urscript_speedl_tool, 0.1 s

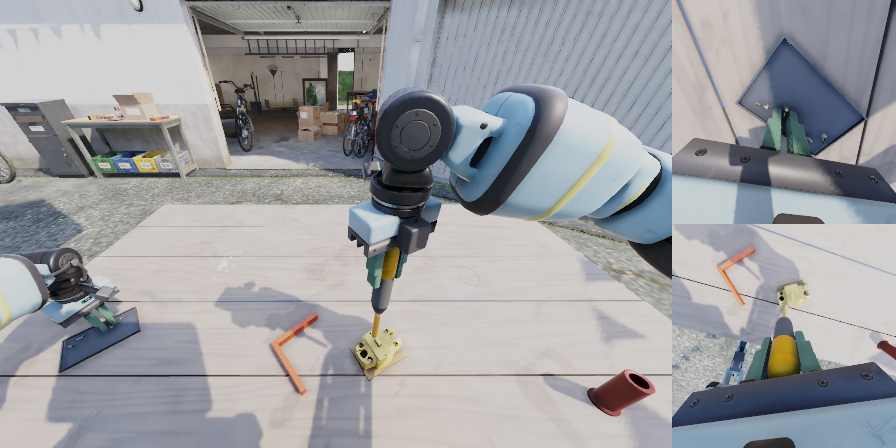R 75 253 242, 0 100 0, 88 0 48, 31. L -602 544 342, 0 100 0, -36 0 -93, 9. Base. Camera 559, 0 56 83, 100 0 0

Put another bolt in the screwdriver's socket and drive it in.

speedl(in_tool([0.000, 0.000, 0.000, 0.00, 0.00, 0.00]), a=5) # right
rq_move(254) # right
speedl(in_tool([0.000, 0.000, 0.000, 0.00, 0.00, 0.00]), a=5) # left
rq_move(254) # left
set_base([0.000, 0.000, 0.00])
